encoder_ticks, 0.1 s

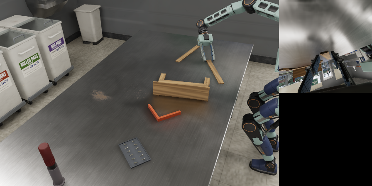R joints 41 83 45 60 -6 89 51, 506 -2 22, -43 73 -53, -86 -50 0, 47. Torso joints 310. Base. Camera 189 1528 859, 41 -69 -59, -88 -47 -6
2509,2991,2565,2734,1979,3066,2623,47,310,0,0,2048

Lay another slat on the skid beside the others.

2513,2969,2565,2769,1980,3044,2633,47,310,0,0,2048
